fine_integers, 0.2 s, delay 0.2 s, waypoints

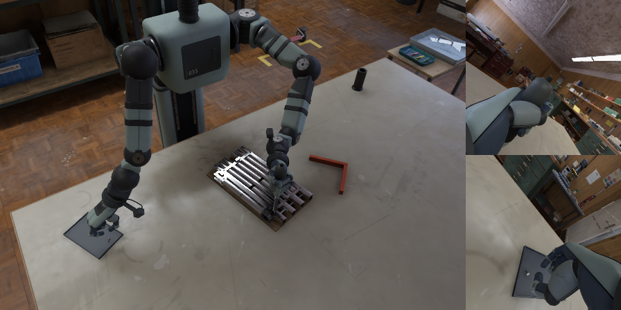R 430 -491 43, -2 2 -100, -7 -100 -2, 4, tips 15 27 91, 15 52 92, 5 37 62, -8 34 55. L 635 -91 191, 26 -96 10, -96 -27 -8, 0, tips 31 -55 85, 16 -28 62, 5 -27 61, -7 -24 56. Base. Camera 1101 -506 939, -59 38 -71, 54 84 1
43040,-49132,4254,-31191,1035,396,438,1480,2712,9068,1521,5151,9160,512,3668,6226,-837,3392,5535,63483,-9071,19053,12926,-10728,15142,0,3062,-5508,8502,1636,-2832,6168,494,-2735,6129,-723,-2426,5632,0,0,0

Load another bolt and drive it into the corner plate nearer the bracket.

43163,-49543,3076,-31369,1561,61,452,1488,2655,9064,1517,5160,9157,474,3663,6190,-835,3392,5545,63464,-9067,19109,12952,-10768,15134,0,2854,-6032,8180,1797,-3626,4396,524,-3735,4728,-830,-3625,4510,4,-33,-2
